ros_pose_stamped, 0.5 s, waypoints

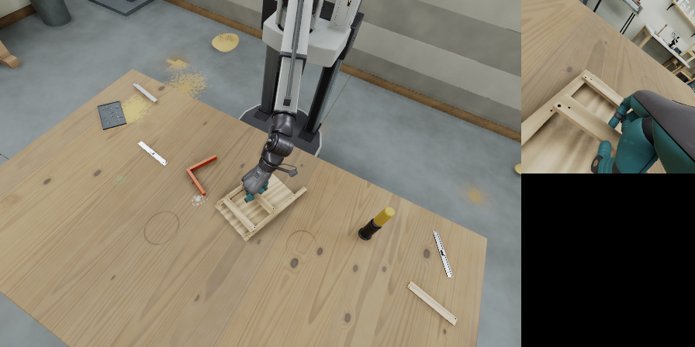R 767 219 33, -3 2 -100, 94 -33 -4, 6, tips 18 29 104, 18 66 106, 6 33 75, -8 29 68, -17 31 61. Base. Camera 1214 407 943, -50 -20 -84, -48 87 7
pose: {position: {x: 0.7667, y: 0.2194, z: 0.0330}, orientation: {x: -0.817, y: -0.577, z: 0.007, w: 0.020}}
gripper: {position: 0.0055}
thumb: {thumb_x: 0.0178, thumb_y: 0.0291, thumb_z: 0.1037}
index: {index_x: 0.0183, index_y: 0.0661, index_z: 0.1055}
middle: {middle_x: 0.0065, middle_y: 0.0331, middle_z: 0.0753}
ring: {ring_x: -0.0083, ring_y: 0.0292, ring_z: 0.0684}
little: {little_x: -0.0172, little_y: 0.0306, little_z: 0.0612}
base: {forward: 0.0000, left: 0.0000, turn_left: 0.000}

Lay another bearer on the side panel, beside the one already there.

pose: {position: {x: 0.7673, y: 0.2229, z: 0.0268}, orientation: {x: -0.814, y: -0.580, z: 0.006, w: 0.024}}
gripper: {position: 0.0018}
thumb: {thumb_x: 0.0175, thumb_y: 0.0304, thumb_z: 0.1027}
index: {index_x: 0.0178, index_y: 0.0618, index_z: 0.1038}
middle: {middle_x: 0.0065, middle_y: 0.0330, middle_z: 0.0752}
ring: {ring_x: -0.0084, ring_y: 0.0292, ring_z: 0.0671}
little: {little_x: -0.0168, little_y: 0.0307, little_z: 0.0618}
base: {forward: 0.0000, left: -0.0003, turn_left: 0.000}
